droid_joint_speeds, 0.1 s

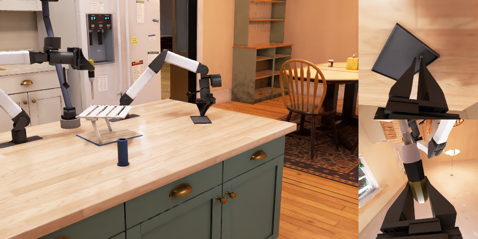R joints 71 -36 126 5 91 0, 179 28 316, 35 93 -8, -94 35 0, 27. L joints -42 42 68 65 81 -54, 386 601 25, 18 -6 -98, 22 98 -2, 11. Camera 1772 -1031 548, -67 70 -25, 72 69 0

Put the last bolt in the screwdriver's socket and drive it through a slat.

[0.00, 0.00, 0.00, 0.00, 0.00, 0.00, 0.77, 0.01, 0.08, -0.05, -0.02, -0.02, -0.15, 0.86]
